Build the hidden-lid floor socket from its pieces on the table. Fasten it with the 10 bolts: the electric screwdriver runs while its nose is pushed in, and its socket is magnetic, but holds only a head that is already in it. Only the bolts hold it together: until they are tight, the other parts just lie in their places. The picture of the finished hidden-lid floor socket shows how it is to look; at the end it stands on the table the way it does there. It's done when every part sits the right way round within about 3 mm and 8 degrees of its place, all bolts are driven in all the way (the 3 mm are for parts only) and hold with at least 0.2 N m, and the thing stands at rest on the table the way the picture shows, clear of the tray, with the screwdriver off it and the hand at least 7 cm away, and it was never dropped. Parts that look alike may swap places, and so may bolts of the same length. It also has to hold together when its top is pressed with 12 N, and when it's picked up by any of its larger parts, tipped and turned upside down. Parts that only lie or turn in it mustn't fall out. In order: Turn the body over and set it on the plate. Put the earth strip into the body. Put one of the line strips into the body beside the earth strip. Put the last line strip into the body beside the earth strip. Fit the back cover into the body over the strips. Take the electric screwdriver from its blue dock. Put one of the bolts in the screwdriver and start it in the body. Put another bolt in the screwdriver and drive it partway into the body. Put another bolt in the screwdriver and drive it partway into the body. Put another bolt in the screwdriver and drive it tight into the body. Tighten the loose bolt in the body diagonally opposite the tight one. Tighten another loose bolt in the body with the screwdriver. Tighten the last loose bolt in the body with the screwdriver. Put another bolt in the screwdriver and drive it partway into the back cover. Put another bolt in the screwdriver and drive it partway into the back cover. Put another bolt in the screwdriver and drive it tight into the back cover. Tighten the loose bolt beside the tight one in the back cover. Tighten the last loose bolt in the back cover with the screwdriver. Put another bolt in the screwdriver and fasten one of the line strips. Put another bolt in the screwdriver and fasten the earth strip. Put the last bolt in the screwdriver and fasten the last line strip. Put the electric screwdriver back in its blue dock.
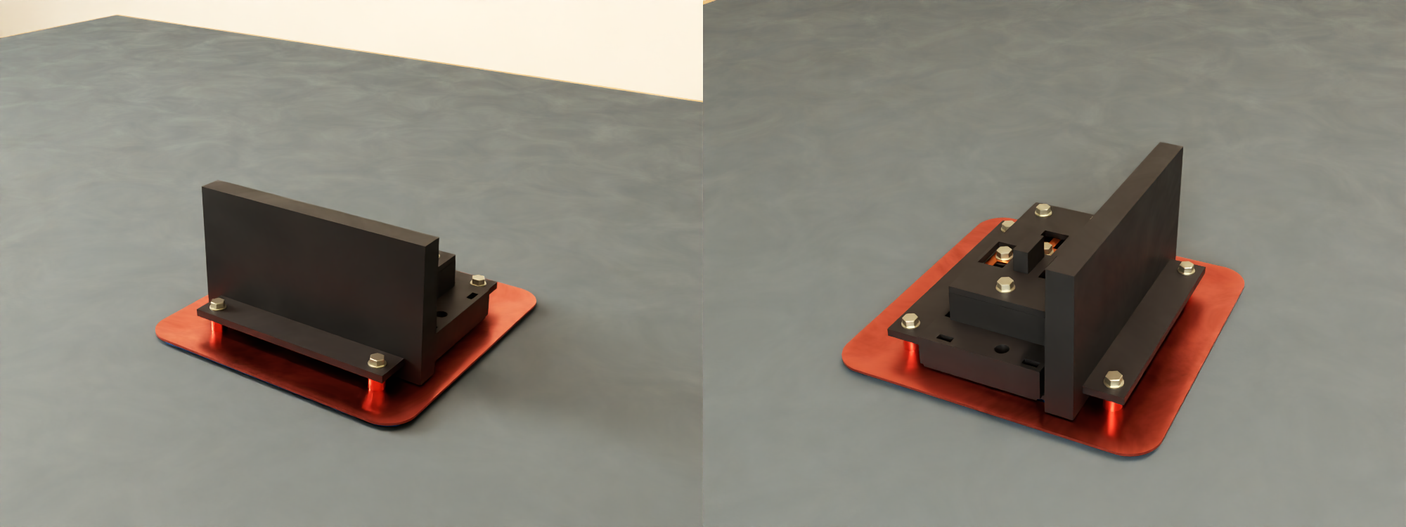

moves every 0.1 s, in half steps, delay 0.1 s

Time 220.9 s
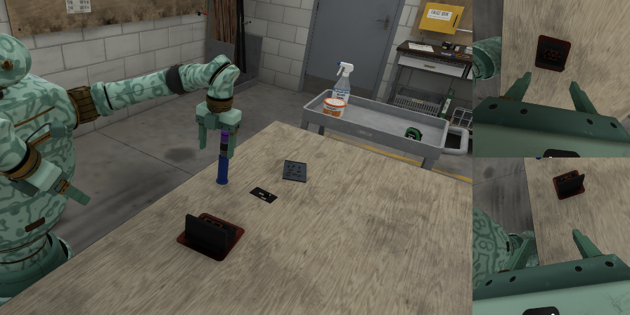C531 R422620408531581551586499449081e362614340 L499621465501600499589499454076e465591526

B500534500
B500539501
B500543501
B500547500
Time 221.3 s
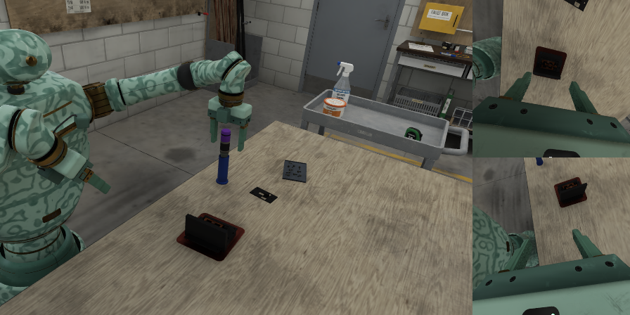C531 R430620420531581551586499449081e370614352 L507621477501600499589499454076e472591538

B499551500
B499555500
B500559500
B500561501
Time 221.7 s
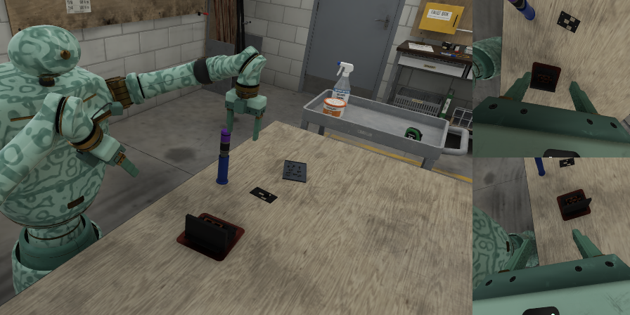C531 R441620439531581551586499449081e382614371 L518621496501600499589499454076e484591556

B500562501
B500565500
B500565500
B500566501
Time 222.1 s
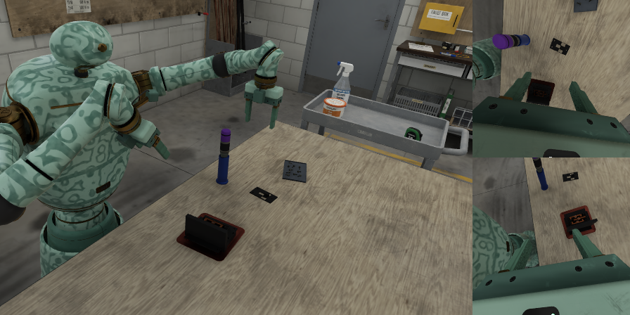C531 R456620462530581551586499449081e397614394 L533621519501600499589499454076e498591579

B500566501
B499565501
L498498500 B499565500
B500564500
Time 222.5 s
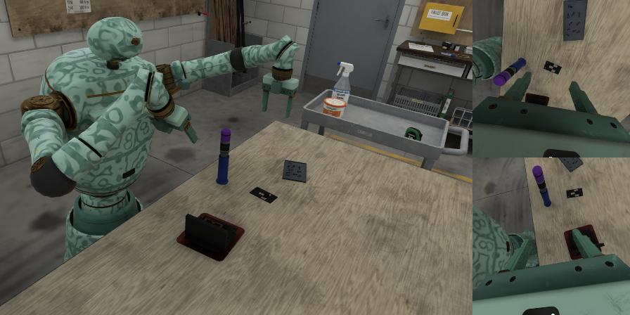C531 R472620486530581551586499449081e412614418 L549621544501600499589499455076e513591604

B500561501
B500559501
B500556500
B500553500
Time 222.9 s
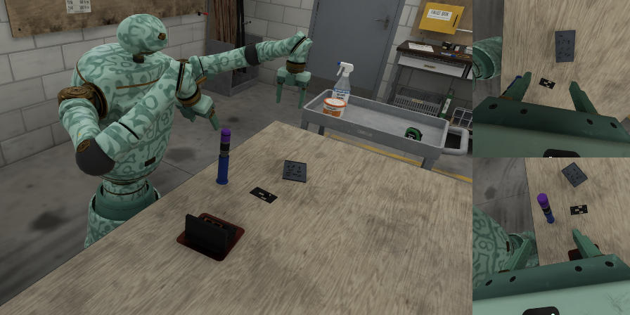C531 R486620509530581551586499450081e427614441 L563621567501600499589499455076e528591627

B500549500
B500545501
B500541501
B499536500
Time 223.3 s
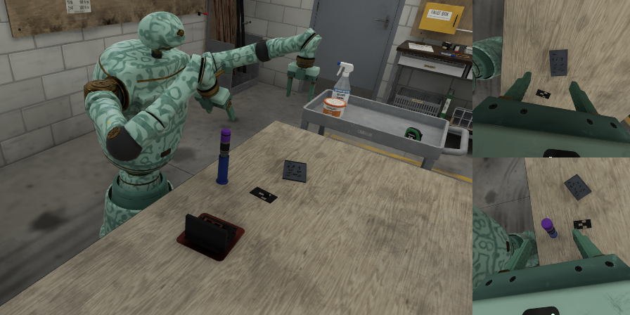C531 R498620527530581551586499450081e438614459 L574621585501600499589499455076e539591645

B499531500
B500526500
B500520500
B500514500
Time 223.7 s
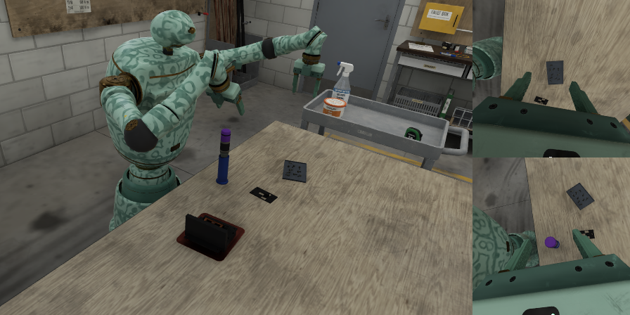C531 R505620540530581551586499450081e446614471 L582621597501600498589499455076e546591657

B500509500
hold
hold
hold
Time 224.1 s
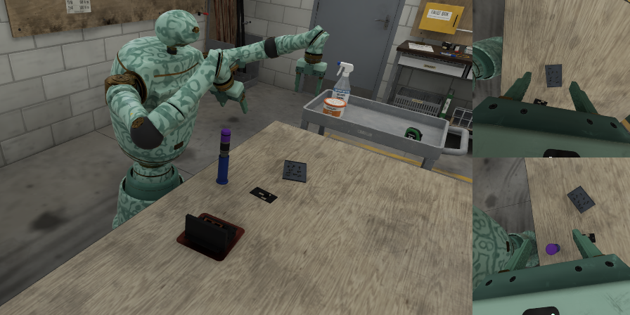C531 R507620543530581551586499450081e448614475 L584621601501600498589499455076e549591661

hold
hold
hold
hold
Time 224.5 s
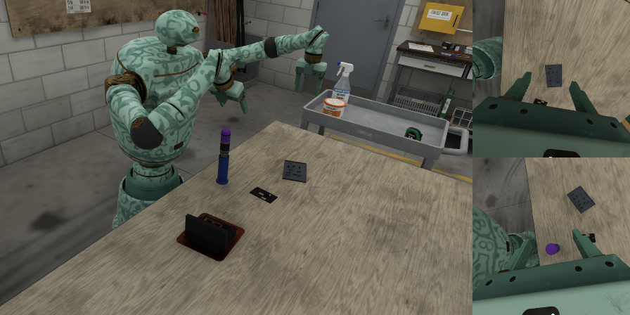C531 R507620543530581551586499450081e448614475 L584621601501600499589499455076e549591661

hold
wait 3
R502502500498498499460
R507512494493492498460
R516526490486484495460
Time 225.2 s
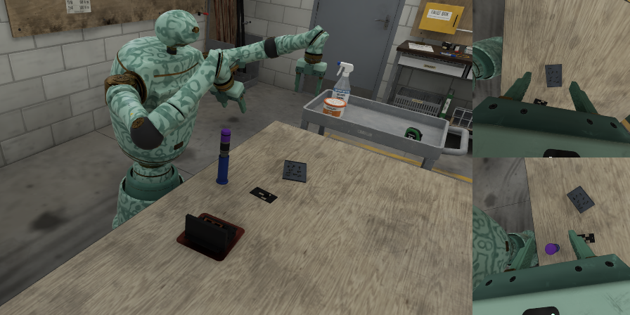C531 R508621543530581550587498451051e448614475 L584621601501600499589499455076e549591661

R530546480480470493481
R542562473471460491500
R549576467466452490500
R553584464464446489500
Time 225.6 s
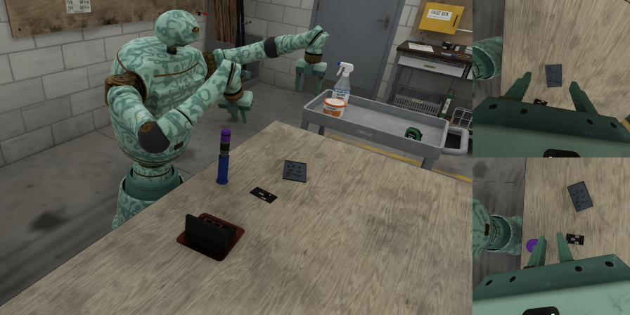C531 R515632537523588542596487475022e453619478 L584621601501600499589499455076e549591661

R554588461463442491500
R554590461464442495500e543546545
R555588465466442496500
R556588467468440498500
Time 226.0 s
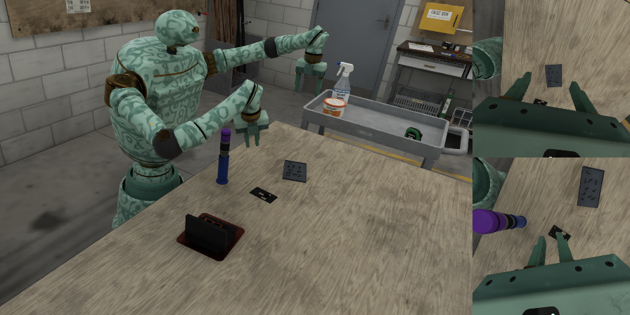C531 R526649529514595529597481515022e461627485 L584621601501600499589499455076e549591661

R556586467469440500500
R554580468472442503500
R550574469474444505500
R542562473478452504500
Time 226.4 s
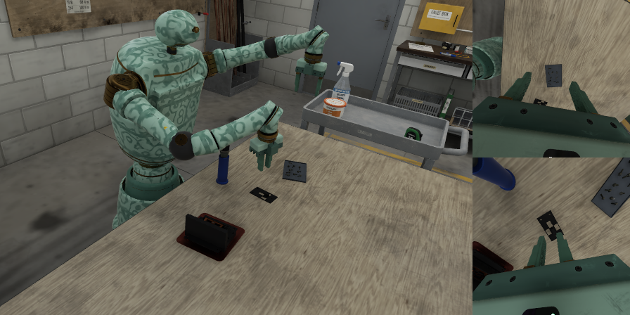C531 R539667521504599512580490560022e471635499 L584621601501600499589499455076e549591661

R528542482486470502500
R514522490492484500500
R507510494494490500500
R505504495
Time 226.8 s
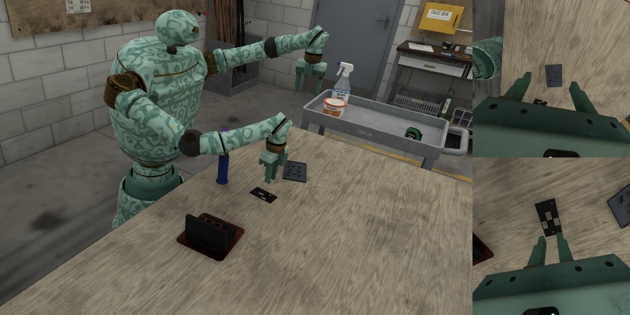C531 R546677517499600501561500579022e476637508 L584621601501600499589499455076e549591661

R504502499498498500500
hold
hold
hold
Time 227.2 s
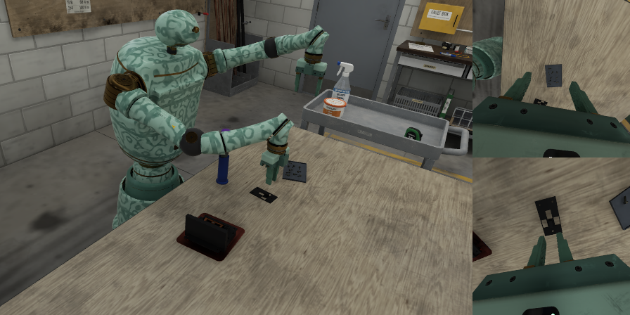C531 R547678517498600500560501580022e477637509 L584621601501600499589499455076e549591661

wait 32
R498506500
R497516503
R493530506500498498500
R491544506
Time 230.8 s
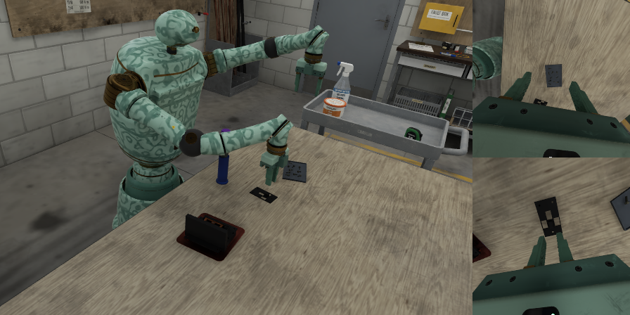C531 R547679517498600500560501580022e476638509 L584621601501600499589499455076e549591661

R493548506
R495546505
R497536503
R496528501
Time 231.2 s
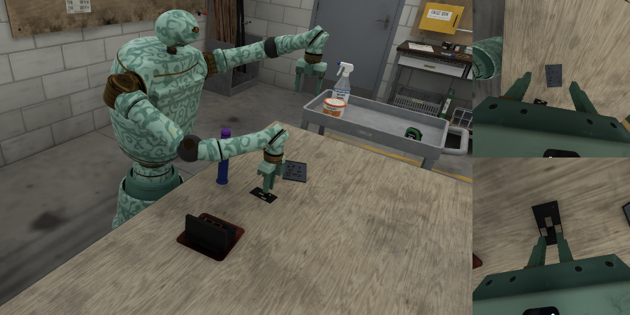C531 R546689518499600500559501581022e474644510 L584621601501600499589499455076e549591661

R500518500
R500512500
R498506500
hold
